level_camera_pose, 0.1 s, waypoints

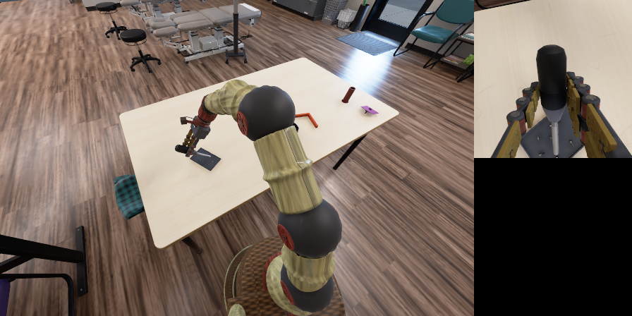R -241 669 535, -52 84 -18, -34 0 94, 36. Base. Camera 793, 0 81 59, 100 0 0
R440667384448584482466500594036 B500500500

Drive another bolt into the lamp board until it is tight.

R441670384449584482466500594000 B500501500
